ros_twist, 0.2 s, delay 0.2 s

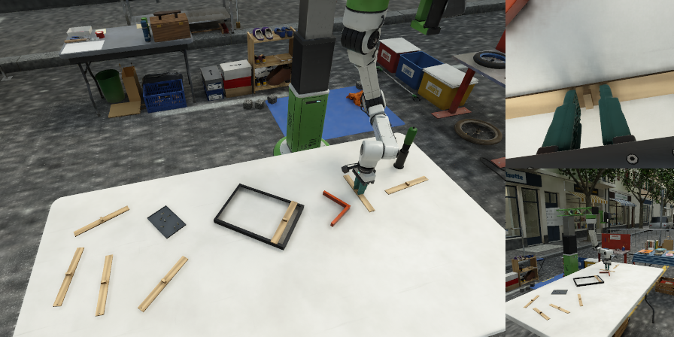R 575 -2 22, 0 0 -100, -100 -6 0, 24. Base. Camera 1386 -648 1032, -72 15 -68, 23 97 -3

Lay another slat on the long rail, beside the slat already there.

twist: {linear: {x: 0.000, y: 0.000, z: 0.000}, angular: {x: 0.00, y: 0.00, z: 0.00}}
gripper: {position: 0.000}
cmd_vel: {linear: {x: 0.000, y: 0.000}, angular: {z: 0.00}}
